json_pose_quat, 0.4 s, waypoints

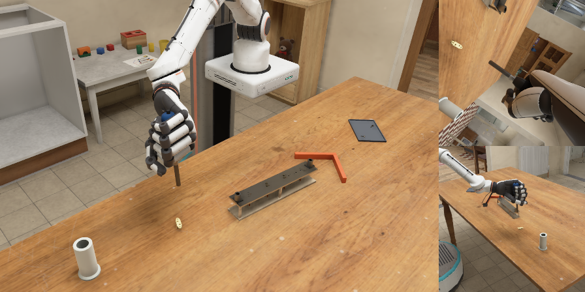R 516 -822 228, 25 -95 -20, 95 28 -11, 0, tips 49 91 145, 29 58 91, 8 55 93, -13 50 87, -30 48 83. Base. Camera 1114 -1167 717, -61 57 -55, 68 73 1
{"arm": {"position": [0.516, -0.822, 0.228], "rotation": [0.480, 0.436, 0.639, -0.414], "gripper": 0.000, "thumb": [0.049, 0.091, 0.145], "index": [0.029, 0.058, 0.091], "middle": [0.008, 0.055, 0.093], "ring": [-0.013, 0.050, 0.087], "little": [-0.030, 0.048, 0.083]}, "base": [0.000, 0.000, 0.000]}

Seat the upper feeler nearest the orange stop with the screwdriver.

{"arm": {"position": [0.564, -0.678, 0.212], "rotation": [0.485, 0.403, 0.676, -0.381], "thumb": [0.049, 0.092, 0.146], "index": [0.029, 0.067, 0.084], "middle": [0.007, 0.064, 0.083], "ring": [-0.015, 0.058, 0.076], "little": [-0.030, 0.056, 0.071]}}
